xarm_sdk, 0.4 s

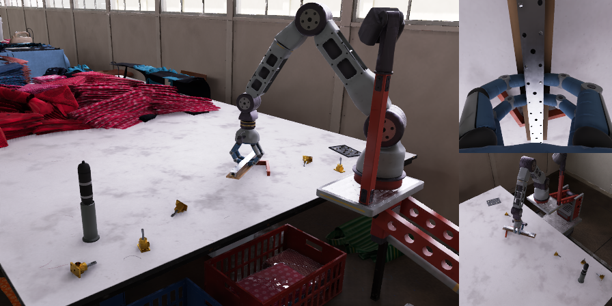R 758 195 49, 0 0 -100, 89 45 0, 20, tips 18 -19 130, 18 17 130, -18 17 130, -18 -19 130. Base. Camera -363 1287 635, 70 -63 -33, -66 -75 2
arm.set_servo_cartesian([758.2, 194.6, 49.3, 179.9, -0.2, 117.1])
arm.set_gripper_position(132)
arm.move_thumb(18.4, -19.0, 129.7)
arm.move_index(18.4, 16.6, 130.1)
arm.move_middle(-18.4, 16.8, 130.3)
arm.move_ring(-18.4, -18.7, 130.3)
base.move(0.0, 0.0, 0.0)

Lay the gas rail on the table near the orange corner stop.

arm.set_servo_cartesian([788.5, 115.9, 54.8, 180.2, 0.2, 100.3])
arm.set_gripper_position(31)
arm.move_thumb(18.4, -11.2, 125.8)
arm.move_index(18.4, 2.8, 123.2)
arm.move_middle(-18.4, 2.8, 123.1)
arm.move_ring(-18.4, -3.1, 122.5)
base.move(0.0, 0.1, 0.0)
